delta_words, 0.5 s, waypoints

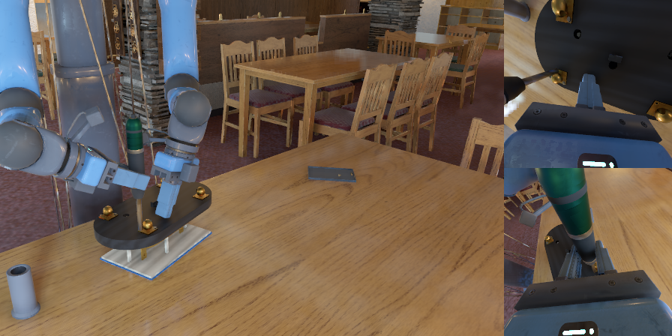R -208 356 795, 68 48 56, 64 0 -77, 30. L -171 457 857, -25 93 -25, 44 34 83, 0. Base. Camera 573, 1 38 92, 100 -3 0

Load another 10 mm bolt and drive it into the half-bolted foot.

R up 11 ccw 1 tipright 1 close 30 L left 1 down 20 away 2 tipaway 1 B500500500
